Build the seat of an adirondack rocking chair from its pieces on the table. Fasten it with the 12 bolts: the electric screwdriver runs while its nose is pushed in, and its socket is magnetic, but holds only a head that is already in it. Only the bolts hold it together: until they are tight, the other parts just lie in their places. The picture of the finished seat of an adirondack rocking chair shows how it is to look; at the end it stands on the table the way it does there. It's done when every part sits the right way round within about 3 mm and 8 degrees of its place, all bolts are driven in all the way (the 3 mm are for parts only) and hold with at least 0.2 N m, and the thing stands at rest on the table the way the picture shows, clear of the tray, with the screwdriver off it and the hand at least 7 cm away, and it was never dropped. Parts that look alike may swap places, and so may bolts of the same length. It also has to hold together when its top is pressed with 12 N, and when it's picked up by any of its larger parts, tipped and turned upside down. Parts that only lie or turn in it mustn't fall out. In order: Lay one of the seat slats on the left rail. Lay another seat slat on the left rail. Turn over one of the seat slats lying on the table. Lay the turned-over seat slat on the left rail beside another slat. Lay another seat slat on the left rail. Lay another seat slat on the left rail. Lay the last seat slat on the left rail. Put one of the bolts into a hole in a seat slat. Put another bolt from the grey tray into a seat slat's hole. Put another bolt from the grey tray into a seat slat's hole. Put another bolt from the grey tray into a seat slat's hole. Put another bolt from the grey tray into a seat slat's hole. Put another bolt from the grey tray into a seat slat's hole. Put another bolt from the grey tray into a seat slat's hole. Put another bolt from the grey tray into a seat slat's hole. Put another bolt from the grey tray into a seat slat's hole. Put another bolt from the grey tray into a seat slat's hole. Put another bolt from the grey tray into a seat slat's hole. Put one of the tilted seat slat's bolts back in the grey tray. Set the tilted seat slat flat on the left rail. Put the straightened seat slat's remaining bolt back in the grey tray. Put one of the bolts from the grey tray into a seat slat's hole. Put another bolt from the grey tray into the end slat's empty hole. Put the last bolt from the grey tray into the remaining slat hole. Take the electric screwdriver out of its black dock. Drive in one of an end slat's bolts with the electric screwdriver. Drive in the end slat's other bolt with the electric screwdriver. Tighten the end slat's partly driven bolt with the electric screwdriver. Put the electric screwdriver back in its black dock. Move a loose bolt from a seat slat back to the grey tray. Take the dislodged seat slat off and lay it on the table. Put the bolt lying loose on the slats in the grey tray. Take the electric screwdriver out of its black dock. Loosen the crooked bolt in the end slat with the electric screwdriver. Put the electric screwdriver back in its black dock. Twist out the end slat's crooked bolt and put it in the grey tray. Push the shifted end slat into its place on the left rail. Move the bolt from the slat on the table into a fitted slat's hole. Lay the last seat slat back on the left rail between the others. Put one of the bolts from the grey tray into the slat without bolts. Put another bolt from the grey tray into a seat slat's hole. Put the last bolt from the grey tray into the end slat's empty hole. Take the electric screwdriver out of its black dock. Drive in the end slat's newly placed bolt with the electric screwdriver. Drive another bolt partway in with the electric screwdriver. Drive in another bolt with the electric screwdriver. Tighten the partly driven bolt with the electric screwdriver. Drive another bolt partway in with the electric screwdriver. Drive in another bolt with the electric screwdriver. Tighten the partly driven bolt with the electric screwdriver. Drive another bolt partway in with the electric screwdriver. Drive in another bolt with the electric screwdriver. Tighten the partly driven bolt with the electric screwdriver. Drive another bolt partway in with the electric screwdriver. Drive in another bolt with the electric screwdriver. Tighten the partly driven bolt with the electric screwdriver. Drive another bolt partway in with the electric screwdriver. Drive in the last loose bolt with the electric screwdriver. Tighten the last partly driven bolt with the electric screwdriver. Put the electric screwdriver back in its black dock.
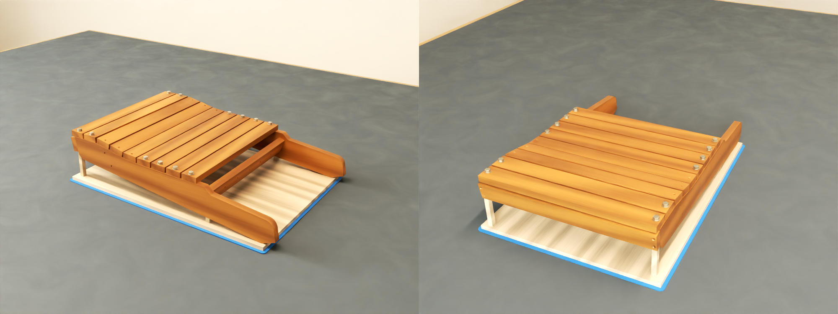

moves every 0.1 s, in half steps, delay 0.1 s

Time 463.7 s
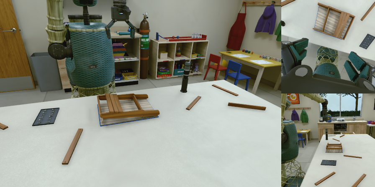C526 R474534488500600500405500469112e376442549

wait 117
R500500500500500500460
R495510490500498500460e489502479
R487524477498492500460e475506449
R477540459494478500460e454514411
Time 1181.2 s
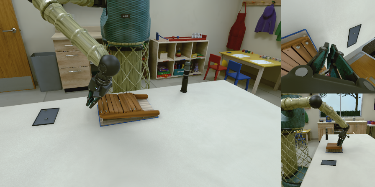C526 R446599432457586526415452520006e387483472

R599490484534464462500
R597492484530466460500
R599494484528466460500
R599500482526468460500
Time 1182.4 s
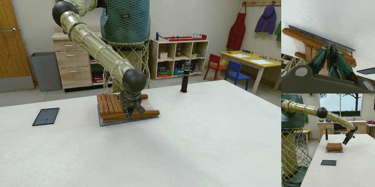C526 R487607425486586549406504465006e414507471

hold
hold
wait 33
R500500504
R497502510
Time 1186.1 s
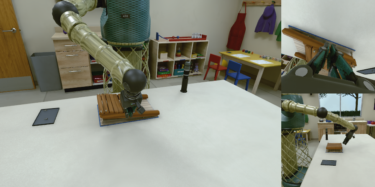C526 R487607425486586548406504465006e414507471

R495502514
R495502514
R497502512
R497502510
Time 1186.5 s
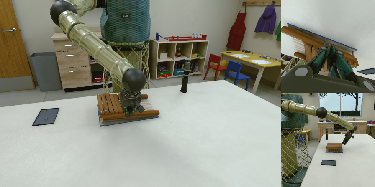C526 R486607428486587548406504465006e412506471

R498500508
R500500504
R500502502
hold
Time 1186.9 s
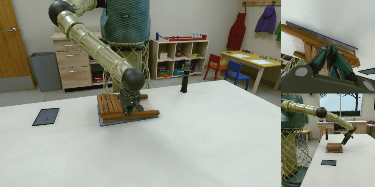C526 R486608429486586548406504465006e410506471

hold
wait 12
R500502500
hold
R502504502
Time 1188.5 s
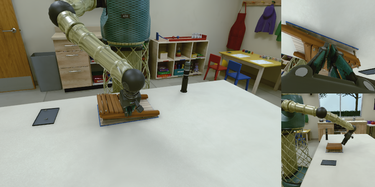C526 R485608429486586548406504465006e410507471

hold
R500504500
hold
hold
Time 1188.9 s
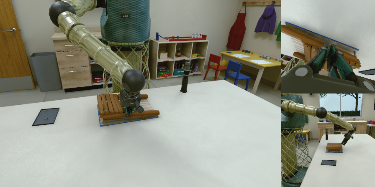C526 R486609430486586548406504465006e410507471

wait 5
R500502500
R498502500
hold
R498500500
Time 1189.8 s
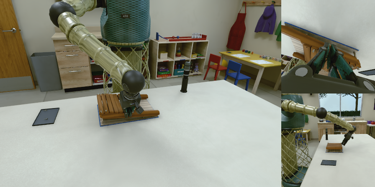C526 R485609429486586548406504465006e410508471

R498500500
R498500500
hold
hold
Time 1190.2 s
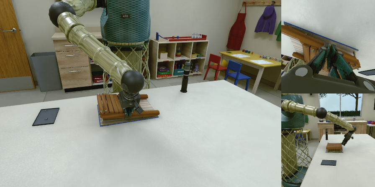C526 R485609429486586548406504466006e410507471

R500500500
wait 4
R500502500
R500504500
hold
R502502500
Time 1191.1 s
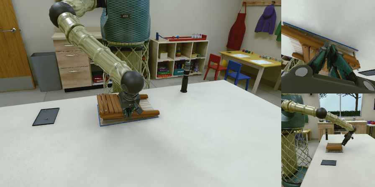C526 R485610429486586548406504466006e410508472

R502502500
R500502502
hold
hold
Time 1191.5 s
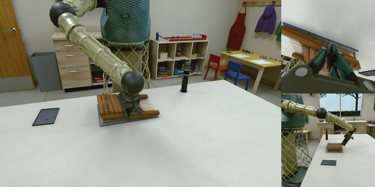C526 R485611429486586548406504465006e410508472

hold
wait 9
R500500500500500500515
R500500500500500500507
hold
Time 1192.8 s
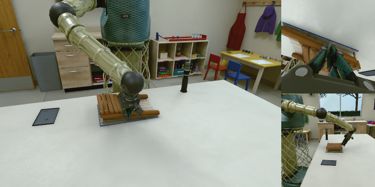C526 R485611429486586548406504465008e410508472

hold
hold
hold
hold
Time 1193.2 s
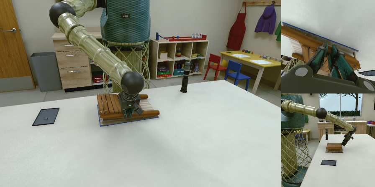C526 R485611429486586548406504465013e410508472

hold
hold
hold
hold
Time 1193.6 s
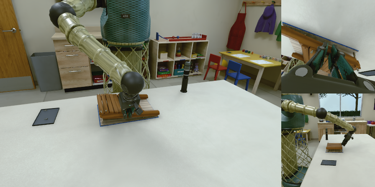C526 R485611429486586548406504465013e410508472

hold
hold
hold
hold
